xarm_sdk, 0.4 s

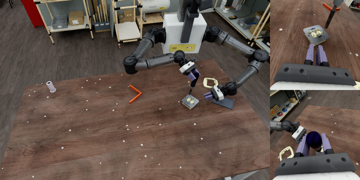R 472 5 1013, 69 58 -43, 65 -76 0, 37. L 500 122 830, 8 -91 -40, -100 -9 0, 12. Base. Camera 1288 -386 1824, -66 -1 -75, 1 100 -2
right.set_servo_cartesian([472.0, 4.6, 1013.0, -179.8, -64.4, 40.0])
right.set_gripper_position(333)
left.set_servo_cartesian([499.6, 122.0, 830.3, 179.5, -66.5, -84.5])
left.set_gripper_position(107)
base.move(0.0, 0.0, 0.0)

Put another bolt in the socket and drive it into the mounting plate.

right.set_servo_cartesian([470.3, -0.6, 1003.8, -179.9, -64.4, 40.0])
right.set_gripper_position(246)
left.set_servo_cartesian([500.2, 123.1, 836.8, 180.0, -70.1, -87.4])
base.move(-0.1, 0.0, 0.0)
